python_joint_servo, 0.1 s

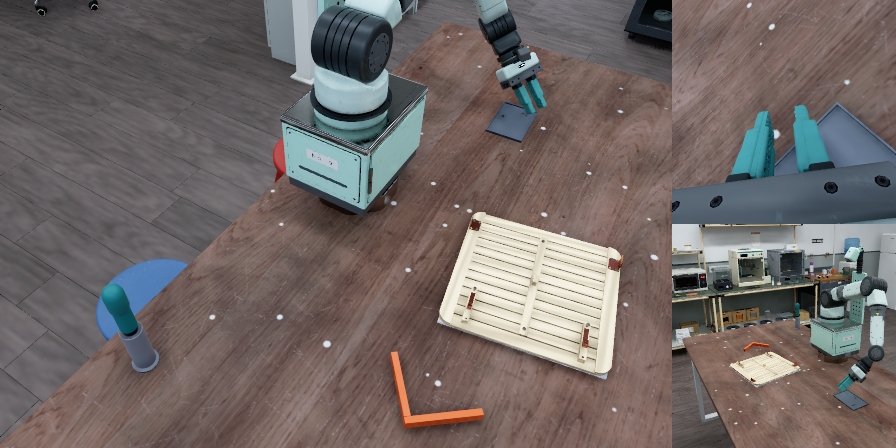R joints -89 65 -17 92 -48 42 -20, 270 425 78, 69 -20 -70, -51 -82 -26, 23. Camera 485 -836 903, -37 57 -73, 84 54 0
arm.servo_j([-1.550, 1.130, -0.300, 1.604, -0.843, 0.725, -0.346])
arm.gripper.move(0.023)

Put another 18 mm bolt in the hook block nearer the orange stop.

arm.servo_j([-1.566, 1.193, -0.244, 1.489, -0.886, 0.822, -0.529])
